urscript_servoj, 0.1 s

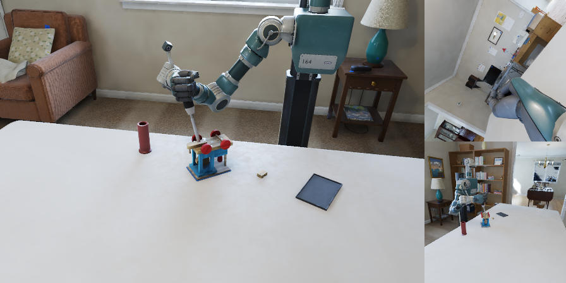R joints 5 34 36 103 106 -58 42, 509 -352 321, 35 92 18, 94 -35 1, 0, tips 34 65 102, 20 41 65, 5 39 66, -10 34 65, -21 30 63. Torso joints 634. Base. Camera 1397 -190 662, -85 -13 -51, -15 99 1
servoj([0.0955, 0.5976, 0.6229, 1.7990, 1.8523, -1.0205, 0.7377])
rq_move(255)
set_thumb([0.034, 0.065, 0.102])
set_index([0.020, 0.041, 0.065])
set_middle([0.005, 0.039, 0.066])
set_ring([-0.010, 0.034, 0.065])
set_little([-0.021, 0.030, 0.063])
set_torso([0.634])
set_base([0.000, 0.000, 0.0000])

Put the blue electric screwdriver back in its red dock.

servoj([0.1003, 0.5658, 0.6580, 1.7646, 1.9065, -1.0359, 0.7144])
set_thumb([0.034, 0.067, 0.101])
set_index([0.021, 0.046, 0.055])
set_middle([0.005, 0.044, 0.055])
set_ring([-0.011, 0.041, 0.046])
set_little([-0.022, 0.041, 0.048])
